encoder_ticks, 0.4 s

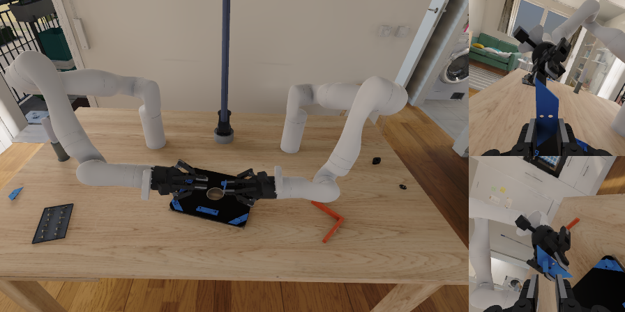R joints -30 63 -41 102 -57 55 79, 505 -62 196, -6 98 -17, 42 -13 -90, 19. L joints -16 65 -21 106 -77 70 146, 488 39 158, -2 -100 -6, -94 -1 34, 21. Camera 1072 28 783, -77 2 -64, 0 100 4
1710,2766,1582,3207,1404,2676,2945,19,1861,2784,1810,3256,1170,2844,3707,21

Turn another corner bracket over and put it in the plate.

1709,2767,1582,3207,1403,2676,2947,19,1876,2817,1784,3252,1129,2841,3735,0
